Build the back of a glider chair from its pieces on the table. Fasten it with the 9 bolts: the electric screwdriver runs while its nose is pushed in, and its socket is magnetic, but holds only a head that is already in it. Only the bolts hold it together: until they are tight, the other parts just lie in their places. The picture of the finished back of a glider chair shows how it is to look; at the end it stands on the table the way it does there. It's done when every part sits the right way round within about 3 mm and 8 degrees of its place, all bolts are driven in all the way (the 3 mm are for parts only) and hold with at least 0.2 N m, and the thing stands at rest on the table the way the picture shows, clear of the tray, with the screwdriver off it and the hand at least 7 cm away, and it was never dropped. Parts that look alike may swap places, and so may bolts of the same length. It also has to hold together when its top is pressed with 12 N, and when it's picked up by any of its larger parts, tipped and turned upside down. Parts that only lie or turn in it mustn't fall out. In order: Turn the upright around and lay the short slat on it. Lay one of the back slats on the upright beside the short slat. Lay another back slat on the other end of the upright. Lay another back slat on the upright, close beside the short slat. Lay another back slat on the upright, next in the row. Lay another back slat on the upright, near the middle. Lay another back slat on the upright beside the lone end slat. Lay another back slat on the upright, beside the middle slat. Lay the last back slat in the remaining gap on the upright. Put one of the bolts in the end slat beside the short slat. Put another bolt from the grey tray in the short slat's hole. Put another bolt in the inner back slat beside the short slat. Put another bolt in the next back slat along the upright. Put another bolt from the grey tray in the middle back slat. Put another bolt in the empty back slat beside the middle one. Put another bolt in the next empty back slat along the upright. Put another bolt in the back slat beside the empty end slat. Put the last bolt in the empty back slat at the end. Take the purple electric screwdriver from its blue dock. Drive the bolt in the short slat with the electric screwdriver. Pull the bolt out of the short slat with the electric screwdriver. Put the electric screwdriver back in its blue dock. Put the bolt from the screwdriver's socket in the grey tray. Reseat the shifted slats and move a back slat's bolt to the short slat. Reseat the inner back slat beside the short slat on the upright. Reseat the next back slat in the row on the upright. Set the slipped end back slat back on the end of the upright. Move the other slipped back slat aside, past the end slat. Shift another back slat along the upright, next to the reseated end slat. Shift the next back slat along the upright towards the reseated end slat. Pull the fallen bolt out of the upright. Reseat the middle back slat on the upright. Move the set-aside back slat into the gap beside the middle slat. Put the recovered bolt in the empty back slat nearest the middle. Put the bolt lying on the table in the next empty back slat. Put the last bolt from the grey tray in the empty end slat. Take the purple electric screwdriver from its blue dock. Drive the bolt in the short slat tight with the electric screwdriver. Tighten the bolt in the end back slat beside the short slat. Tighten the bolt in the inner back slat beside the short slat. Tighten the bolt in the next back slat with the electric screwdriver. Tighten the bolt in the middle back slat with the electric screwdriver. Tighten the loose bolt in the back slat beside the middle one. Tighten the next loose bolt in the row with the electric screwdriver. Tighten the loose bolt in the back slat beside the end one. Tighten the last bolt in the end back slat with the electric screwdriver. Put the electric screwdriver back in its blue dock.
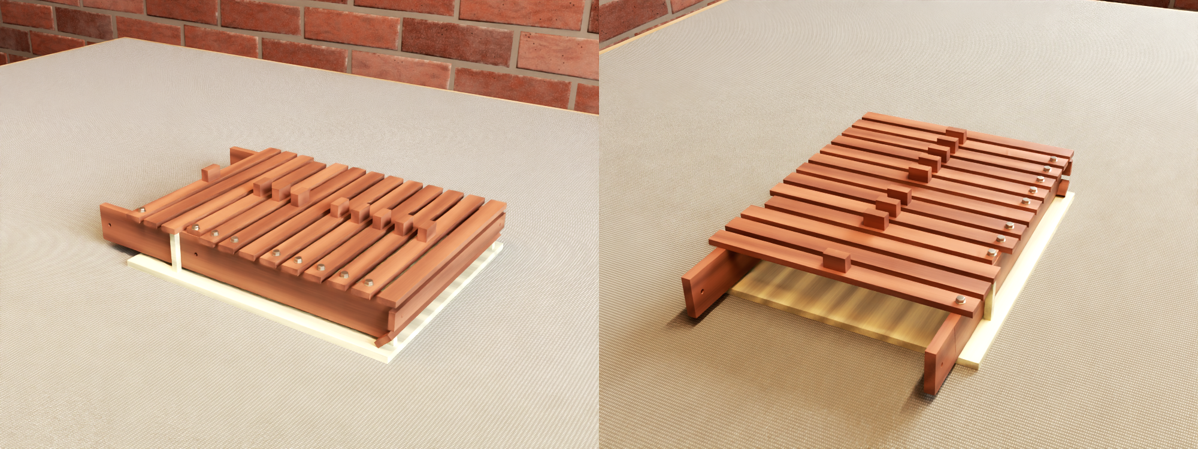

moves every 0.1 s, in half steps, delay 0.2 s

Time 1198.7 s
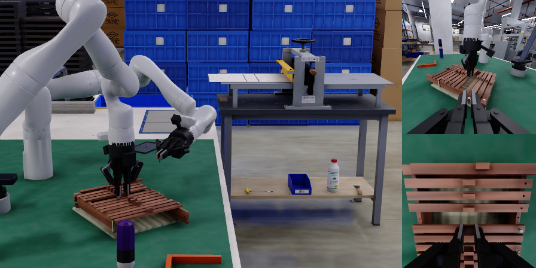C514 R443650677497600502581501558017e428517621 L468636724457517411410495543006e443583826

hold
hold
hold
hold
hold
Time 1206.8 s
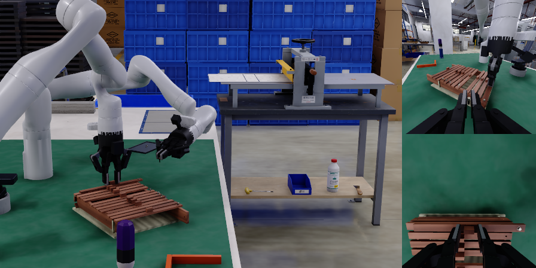C514 R431649701497600500581502558030e424522639 L468636724457517411410495543006e443583826

hold
hold
hold
hold
hold
R500500500500500500494
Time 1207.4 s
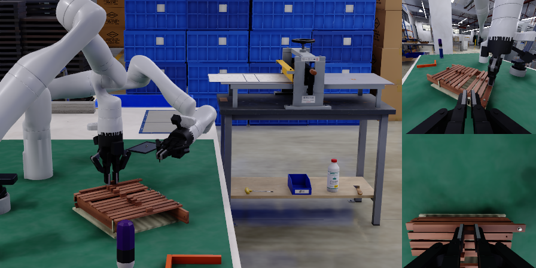C514 R431649701497600500581502558017e424522639 L468636724457517411410495543006e443583826

hold
hold
hold
hold
hold
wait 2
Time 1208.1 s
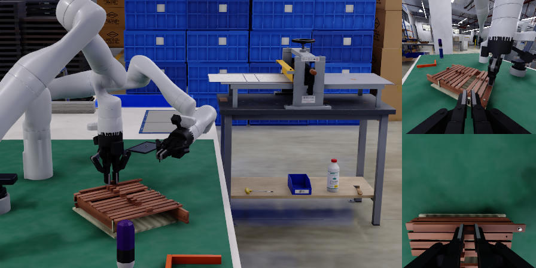C514 R431649701497600500581502558017e424522639 L468636724457517411410495543006e443583826

hold
hold
hold
hold
R500494502
R500486500
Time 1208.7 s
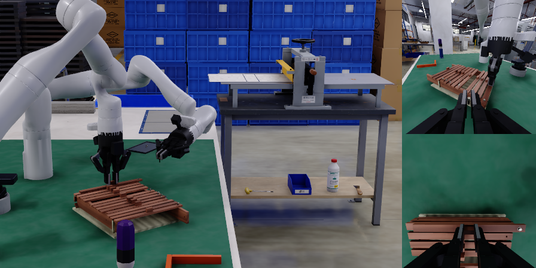C514 R431649701497600500581502558017e424522639 L468636724457517411410495543006e443583826

R503476495
R507472489
R511480476
R515492464
R518502455
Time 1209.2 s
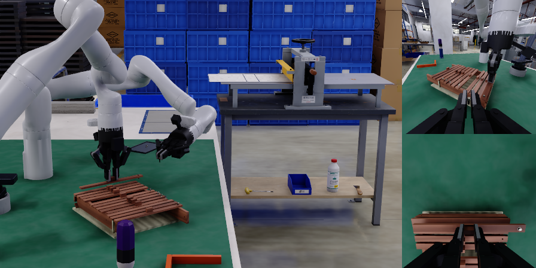C514 R432645700497600500581502558017e423519637 L468636724457517411410495543006e443583826

R520498457
R518498457
R517498459
R515500464500500498500
R514500468
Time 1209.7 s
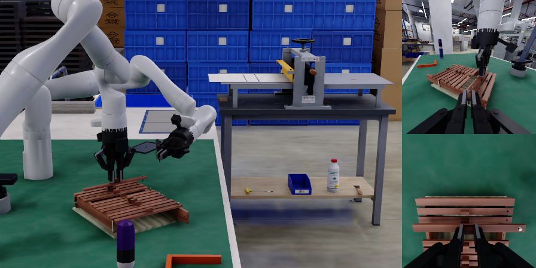C514 R436643689497600500581502558017e424516629 L468636724457517411410495543006e443583826

R511504478
R506510487
R501512496
R500508498
hold
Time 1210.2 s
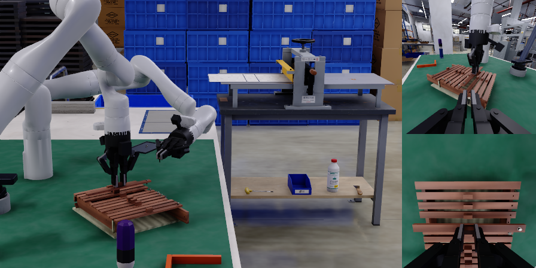C514 R439644682498600500581501558017e424515624 L468636724457517411410495543006e443583826

hold
hold
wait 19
R502504498
R503510495502500502500
R501516496
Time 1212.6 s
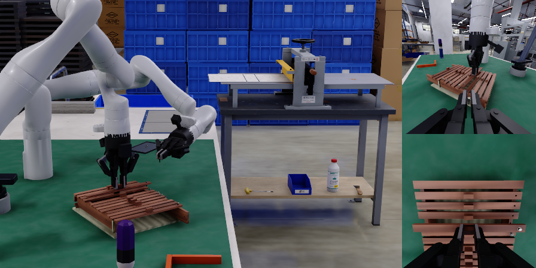C514 R439645682498600500581501558017e424515624 L468636724457517411410495543006e443583826

R502516498502500502500
R500516498
R500514498
R498508500
R498504500
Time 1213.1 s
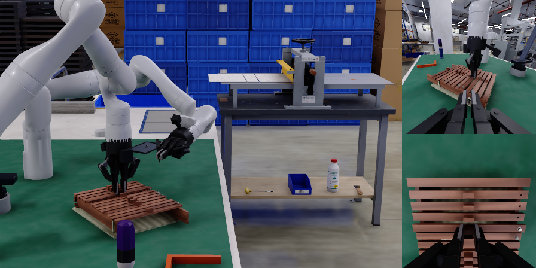C514 R440649681497600502581502558017e427517624 L468636724457517411410495543006e443583826

R500502500
hold
hold
hold
hold
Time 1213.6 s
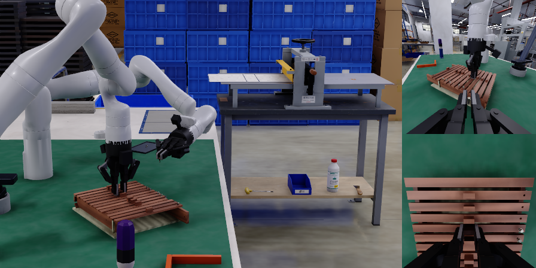C514 R440650681497600502581502558017e427517624 L468636724457517411410495543006e443583826

hold
hold
hold
hold
hold
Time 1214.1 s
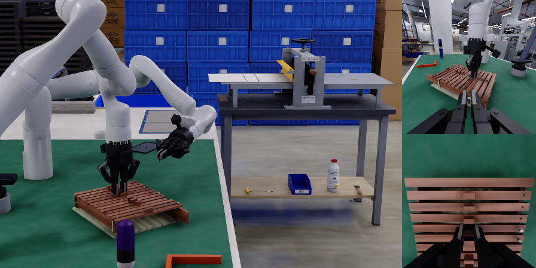C514 R440650681497600502581502558017e427517624 L468636724457517411410495543006e443583826

hold
hold
hold
hold
hold
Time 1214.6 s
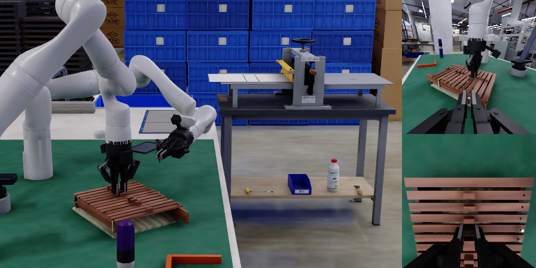C514 R440650681497600502581502558017e427517624 L468636724457517411410495543006e443583826

hold
hold
hold
hold
hold
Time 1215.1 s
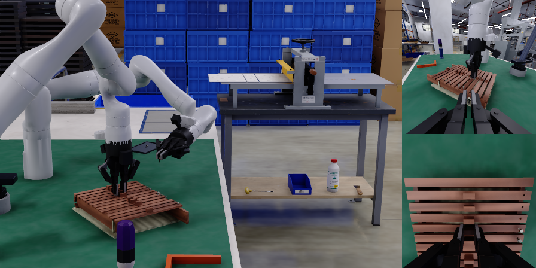C514 R440650681497600502581502558017e427517624 L468636724457517411410495543006e443583826

hold
hold
hold
hold
hold
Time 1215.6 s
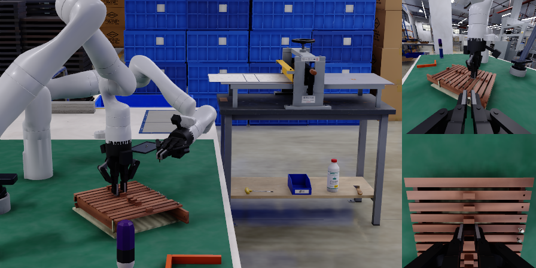C514 R440650681497600502581502558017e427517624 L468636724457517411410495543006e443583826

hold
hold
hold
hold
hold
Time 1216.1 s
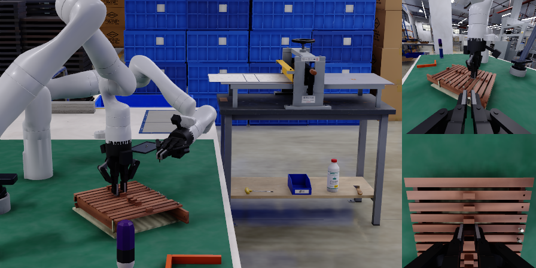C514 R440650681497600502581502558017e427517624 L468636724457517411410495543006e443583826

hold
hold
hold
hold
hold
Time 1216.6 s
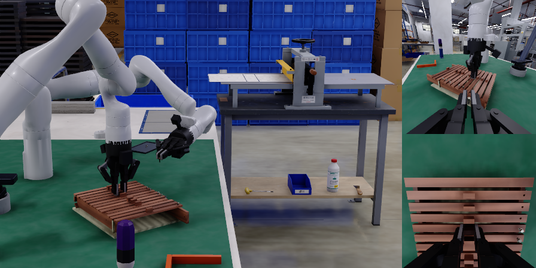C514 R440650681497600502581502558017e427517624 L468636724457517411410495543006e443583826

hold
hold
hold
hold
hold
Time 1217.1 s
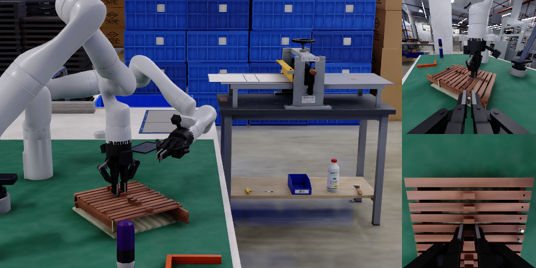C514 R440650681497600502581502558017e427517624 L468636724457517411410495543006e443583826

hold
hold
hold
hold
hold
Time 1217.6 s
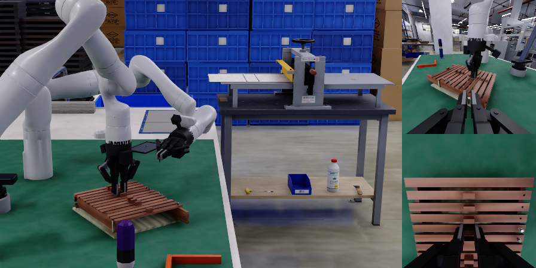C514 R440650681497600502581502558017e427517624 L468636724457517411410495543006e443583826

hold
hold
hold
hold
hold
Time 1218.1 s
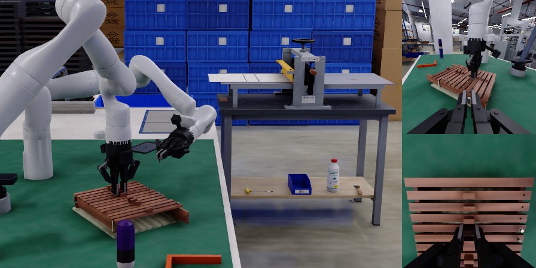C514 R440650681497600502581502558017e427517624 L468636724457517411410495543006e443583826

hold
hold
hold
hold
hold
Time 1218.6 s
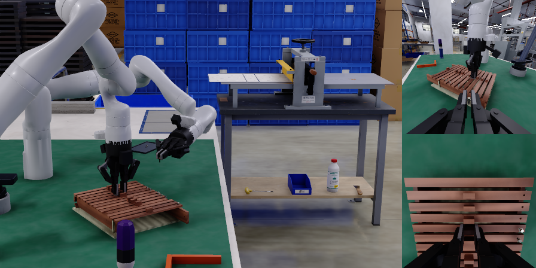C514 R440650681497600502581502558017e427517624 L468636724457517411410495543006e443583826

hold
hold
hold
hold
hold
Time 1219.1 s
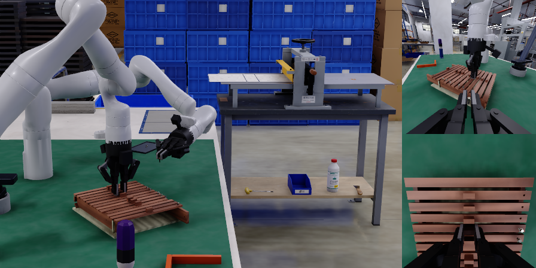C514 R440650681497600502581502558017e427517624 L468636724457517411410495543006e443583826

hold
hold
hold
hold
hold
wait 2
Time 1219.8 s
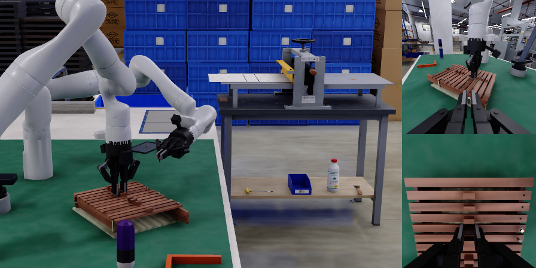C514 R440650681497600502581502558017e427517624 L468636724457517411410495543006e443583826

hold
hold
hold
hold
hold
hold
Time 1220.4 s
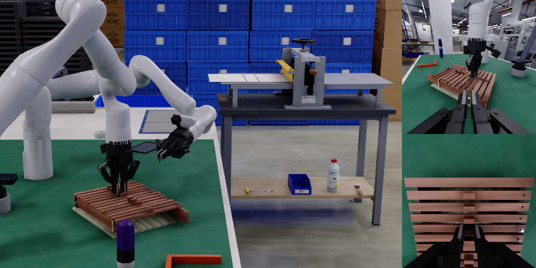C514 R440650681497600502581502558017e427517624 L468636724457517411410495543006e443583826

hold
hold
hold
hold
hold
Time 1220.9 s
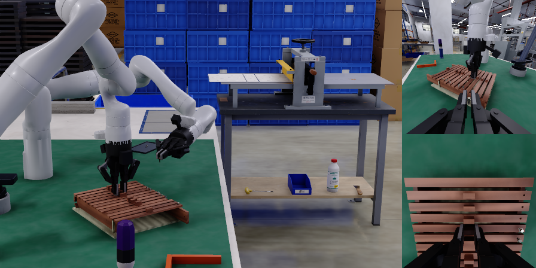C514 R440650681497600502581502558017e427517624 L468636724457517411410495543006e443583826

hold
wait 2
R500502500500500500515
R500502500500500500511
hold
R500500500
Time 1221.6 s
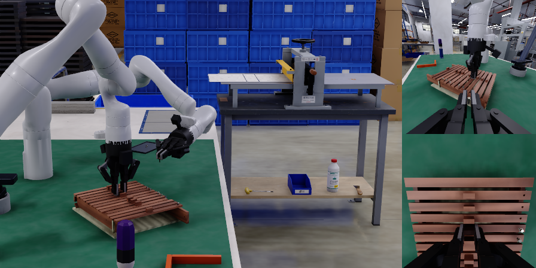C514 R440650681497600502581502558017e427517624 L468636724457517411410495543006e443583826

R500488498
R499470496
R504450487504504501500 L497504492
R504438469509512505500 L491512479
R507432447511518509500 L483518462
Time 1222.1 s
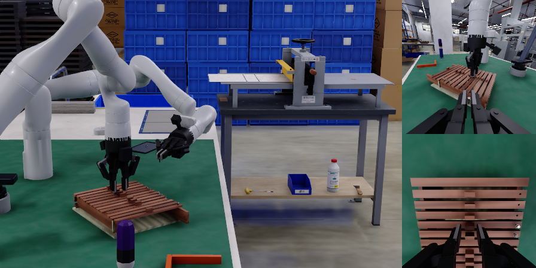C514 R440646681497600502581501558028e426516623 L468636724457517411410495543006e443583826

R509434432514520510500 L475522453
R511446418516520510500 L473522449
R512458410517520510500 L472522447
R513470403517522510500 L473522449
R515480401517522508500 L475524453
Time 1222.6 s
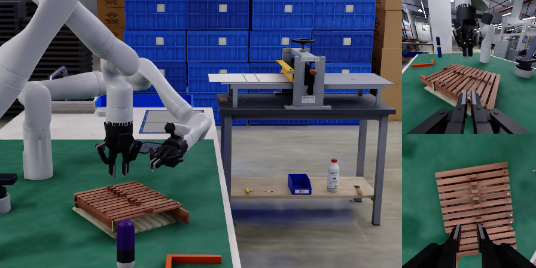C514 R442631666492599513589501546028e417506600 L463641714457517411410495543006e445586824

R512490399515520508500e466500400 L481522462
R512498397517520508500 L486518472
R514502395517522508500 L492512483
R514502395519522505500 L497508492
R514500399519520505500
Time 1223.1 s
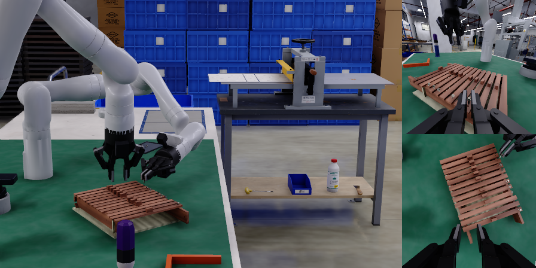C514 R445626640491595530596501528028e405503573 L457646703457517411410495543006e447590820

R513502403517520504500 L500500500
R512504413515518504500 L500500500
R510504428512516502500
R508502444510512501500
R505502461508508501500
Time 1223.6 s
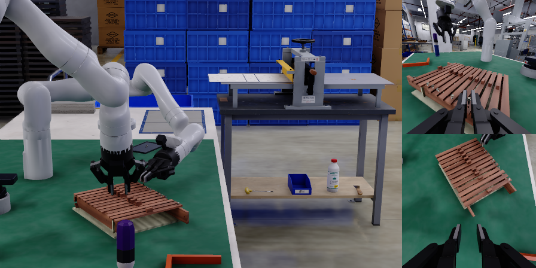C514 R448626614495589546600501509028e395508550 L457647701457517411410495543006e448590820

R505500475504506501500
R504500487
R501500494
R500500498
R500500500500500500500
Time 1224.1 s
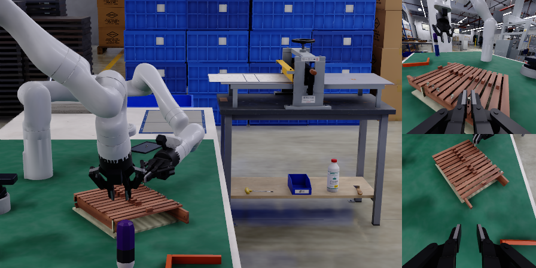C514 R450626604498586552600501502028e390511542 L457648701457517411410495543006e448590820

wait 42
L500504498
L500510498
L500510498
L500508498
hold
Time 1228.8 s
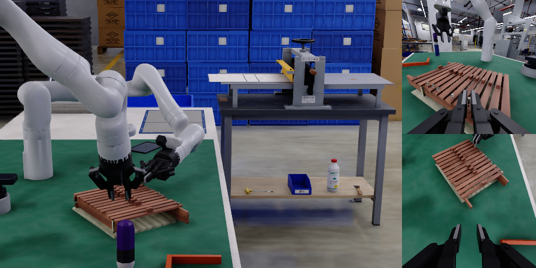C514 R450626604498586552600501502028e390512542 L457648701457517411410495543006e448591819

L502502500
hold
hold
L498500502
L496500503
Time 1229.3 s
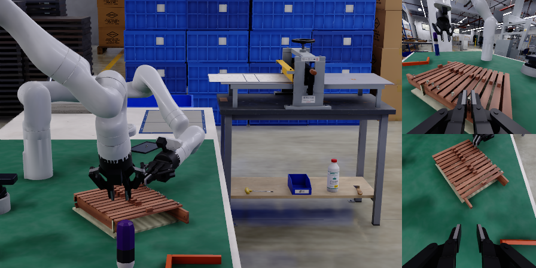C514 R450626604498586552600501502028e390512542 L457649701457517411410495543006e448592819

hold
L500500498
hold
L499500496
L502500498
L502502498
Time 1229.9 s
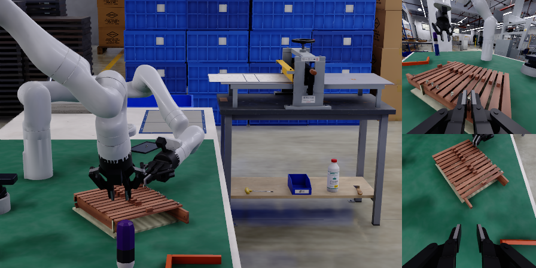C514 R450626604498586552600501502028e390512542 L456649701457517411410495543006e448592819

L502502500
L502502502
L500502502
L501504504
L499506504
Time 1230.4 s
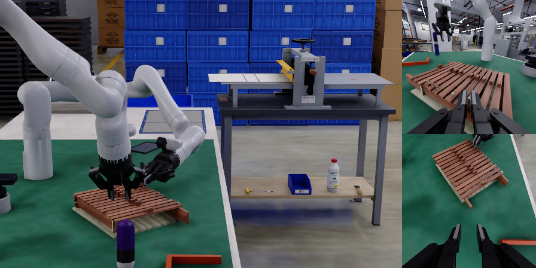C514 R450626604498586552600501502028e390512542 L457649701457517411410495543006e448592819

L498508502
hold
L500502500
hold
hold
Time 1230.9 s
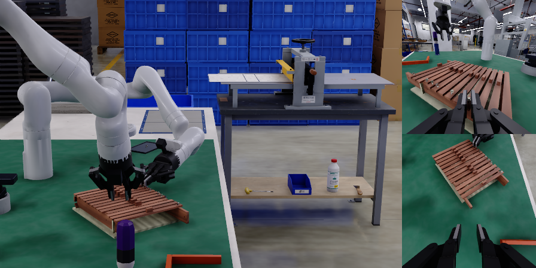C514 R450626604498586552600501502028e390512542 L457651701457517411410495543006e448593819

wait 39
L500500500500500502504
hold
hold
hold
L501496504
L506482515
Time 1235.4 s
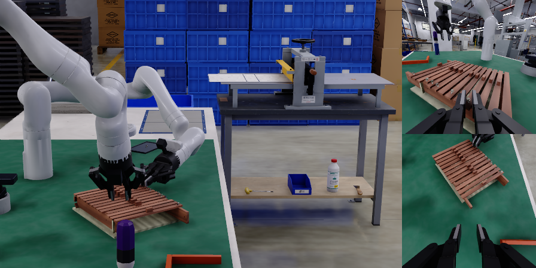C514 R450626604498586552600501502028e390512542 L457651701457517411410494543011e448593819

L505470522506502503500
L485468506525506517500
L458472486539510531500e520390441
L444478477547508534500
L445486483551506531500
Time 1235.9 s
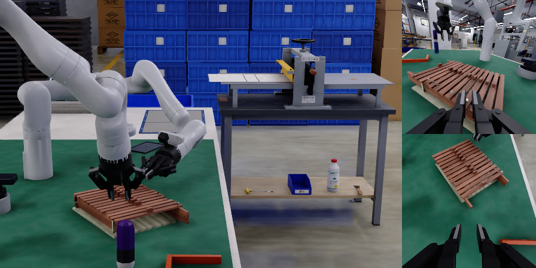C514 R450626604498586552600501502028e390512542 L456646704455521414411486543011e448585818

L450486489552504529500
L455484494554502527500
L462484501554498523500
L465484507553496519500
L474486514555494517500
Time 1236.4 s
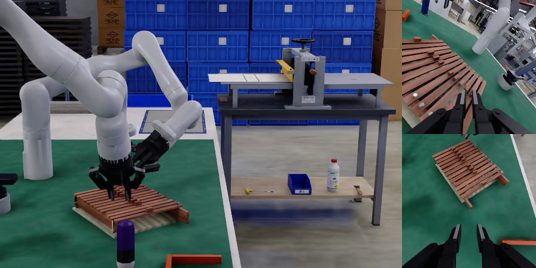C514 R450626604498586552600501502028e390512542 L443641700442543431423443530011e450556798

L478486515554492513500
L482488519556488510500
L491490523555486506500
L497492525555482504500
L506494525553478501500
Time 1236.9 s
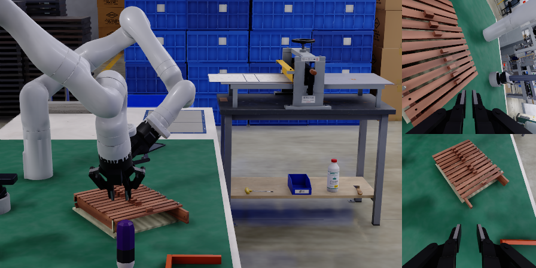C514 R450626604498586552600501502028e390512542 L436637703438561450432427495011e443534778

L510496525552478497500
L518498526552474493500
L523500523549472487500
L527506522546468485500e452462432
L531508520544464482500e446464415
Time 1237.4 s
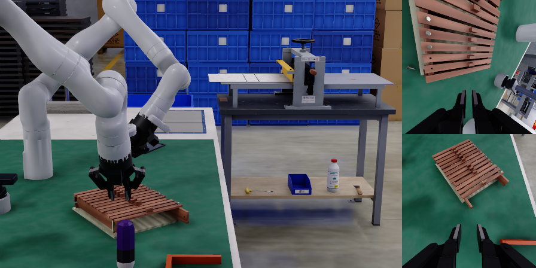C514 R450626604498586552600501502028e390512542 L436635710444579474439440448011e432520762

L537510517541460478500e440468405
L538512513537456475500e439476408
L540516509533452473500e439484410
L543516506528450470500e437488412
L541520502524448468500e440496413
